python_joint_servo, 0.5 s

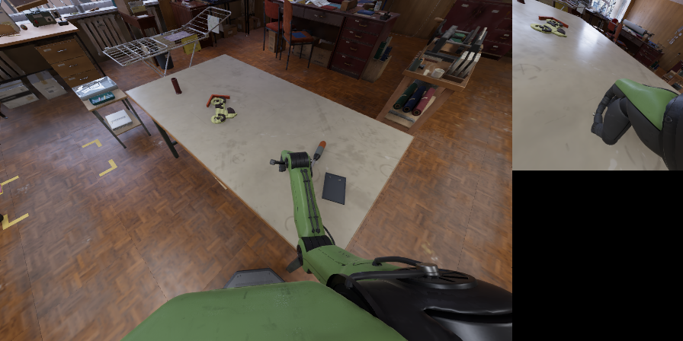R joints 18 2 90 -68 18, 599 -163 804, 7 15 -99, 97 -25 3, 0, tips 18 41 106, 19 53 107, 7 45 64, -10 43 57. Torso joints 702. Base. Head -5 54. Camera 123 -6 1448, 59 -5 -81, -9 -100 0
arm.servo_j([0.308, 0.032, 1.577, -1.189, 0.311])
arm.gripper.move(0.000)
arm.move_thumb(0.018, 0.041, 0.106)
arm.move_index(0.019, 0.053, 0.107)
arm.move_middle(0.007, 0.045, 0.064)
arm.move_ring(-0.010, 0.043, 0.057)
torso.move(0.702)
base.move(0.000, 0.000, 0.000)
head.move(-0.086, 0.941)

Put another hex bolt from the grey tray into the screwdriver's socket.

arm.servo_j([0.261, 0.119, 1.636, -1.209, 0.412])
arm.move_thumb(0.019, 0.043, 0.104)
arm.move_index(0.020, 0.050, 0.105)
arm.move_middle(0.007, 0.045, 0.063)
base.move(0.000, 0.000, 0.004)
